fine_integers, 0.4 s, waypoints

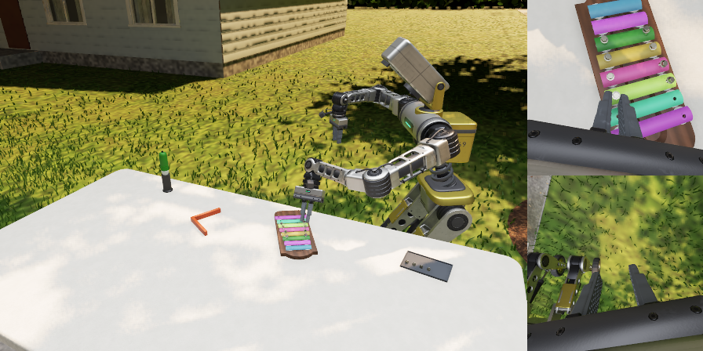R 348 -330 153, 1 0 -100, 31 -95 0, 40. L 530 246 38, 17 49 -86, 93 -36 -2, 11. Base. Camera 605 1526 835, 6 -90 -43, -100 -6 -2
34844,-32993,15328,-31038,-4856,-81,4000,52986,24567,3821,-22738,-15562,-6120,1089,0,0,0

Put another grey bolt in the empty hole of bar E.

34843,-32993,15327,-31038,-4857,-81,4000,52985,24565,3821,-22738,-15560,-6120,2589,0,-9,0
